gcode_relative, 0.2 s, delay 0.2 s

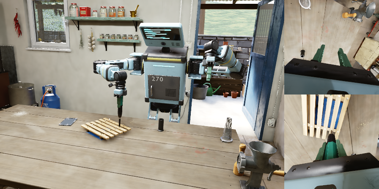R 475 -246 208, 0 -1 -100, -100 6 -1, 29. L 457 331 441, 42 0 -91, 91 0 42, 44. Base. Camera 1877 246 691, -94 -22 -26, -24 97 3

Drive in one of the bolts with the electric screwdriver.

T1 G91 G1 X0.5 Y-0.4 Z-2.1 A0.0 B0.0 C0.0 S0.3
